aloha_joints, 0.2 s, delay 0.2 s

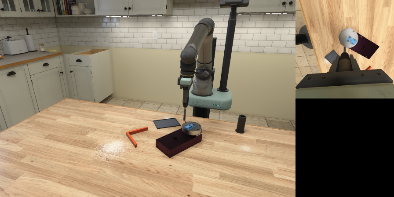R joints -2 25 -8 90 3 66 83, 575 -43 213, 0 0 -100, 100 0 0, 30. Torso joints 431. Base. Camera 1518 95 608, -87 -32 -38, -34 94 -2
[-0.026, 0.431, -0.141, 1.568, 0.058, 1.145, 1.443, 0.28, 0.431, 0.000, 0.000, 0.000]

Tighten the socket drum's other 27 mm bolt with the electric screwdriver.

[-0.037, 0.437, -0.138, 1.570, 0.057, 1.139, 1.455, 0.00, 0.431, 0.000, 0.000, 0.000]
